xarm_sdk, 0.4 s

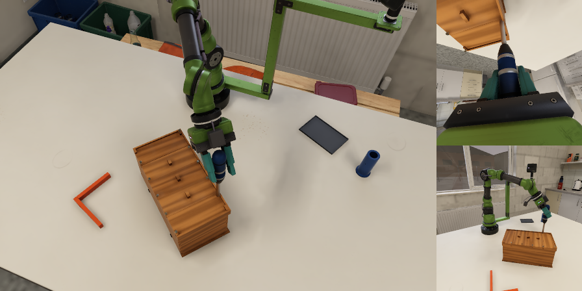R 461 227 290, 44 44 -79, -71 71 0, 38. Camera 871 370 1014, -54 -20 -82, -36 93 1
arm.set_servo_cartesian([461.3, 227.0, 290.0, -179.8, 38.1, -134.8])
arm.set_gripper_position(347)

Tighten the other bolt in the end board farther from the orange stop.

arm.set_servo_cartesian([461.1, 226.9, 286.3, -179.9, 37.9, -134.9])
arm.set_gripper_position(256)
